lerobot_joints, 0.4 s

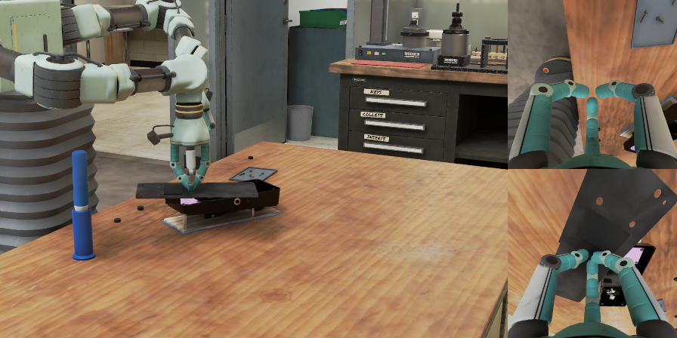R joints 80 23 -85 82 -134 107 90, 561 -110 132, 0 2 -100, -40 92 1, 2, tips 0 -15 146, 5 3 146, -5 3 146. L joints 106 66 -127 123 106 -80 -81, 380 345 120, 0 0 -100, 94 34 0, 12, tips 0 14 133, 12 -7 133, -12 -7 133. Torso joints 373. Base. Camera 1161 -1546 576, -29 92 -26, 95 30 0
{"right_j1.pos": 79.7, "right_j2.pos": 23.3, "right_j3.pos": -84.7, "right_j4.pos": 81.6, "right_j5.pos": -133.6, "right_j6.pos": 107.5, "right_j7.pos": 89.7, "right_grip.pos": 2, "right_thumb_x.pos": 0.0, "right_thumb_y.pos": -15.3, "right_thumb_z.pos": 146.3, "right_index_x.pos": 5.4, "right_index_y.pos": 3.0, "right_index_z.pos": 145.7, "right_middle_x.pos": -4.9, "right_middle_y.pos": 2.9, "right_middle_z.pos": 145.8, "left_j1.pos": 106.3, "left_j2.pos": 65.9, "left_j3.pos": -127.4, "left_j4.pos": 123.1, "left_j5.pos": 105.8, "left_j6.pos": -79.8, "left_j7.pos": -81.1, "left_grip.pos": 8, "left_thumb_x.pos": 0.0, "left_thumb_y.pos": 14.0, "left_thumb_z.pos": 132.6, "left_index_x.pos": 12.1, "left_index_y.pos": -7.0, "left_index_z.pos": 132.7, "left_middle_x.pos": -11.9, "left_middle_y.pos": -7.0, "left_middle_z.pos": 132.6, "t1.pos": 372.6, "forward.pos": 0.0, "left.pos": 0.0, "turn_left.pos": 0.0}

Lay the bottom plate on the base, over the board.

{"right_j1.pos": 81.7, "right_j2.pos": 10.8, "right_j3.pos": -88.0, "right_j4.pos": 73.4, "right_j5.pos": -132.5, "right_j6.pos": 106.0, "right_j7.pos": 80.0, "right_grip.pos": 9, "right_thumb_x.pos": 0.0, "right_thumb_y.pos": 3.2, "right_thumb_z.pos": 136.3, "right_index_x.pos": -16.3, "right_index_y.pos": -9.4, "right_index_z.pos": 128.6, "right_middle_x.pos": 17.9, "right_middle_y.pos": -10.3, "right_middle_z.pos": 127.9, "left_j1.pos": 106.3, "left_j2.pos": 66.0, "left_j3.pos": -127.4, "left_j4.pos": 123.1, "left_j5.pos": 105.8, "left_j6.pos": -79.8, "left_j7.pos": -81.0, "left_grip.pos": 8, "left_thumb_x.pos": 0.0, "left_thumb_y.pos": 14.1, "left_thumb_z.pos": 132.3, "left_index_x.pos": 12.2, "left_index_y.pos": -7.0, "left_index_z.pos": 132.7, "left_middle_x.pos": -12.1, "left_middle_y.pos": -6.6, "left_middle_z.pos": 132.8, "t1.pos": 372.6, "forward.pos": -0.1, "left.pos": 0.1, "turn_left.pos": 0.0}
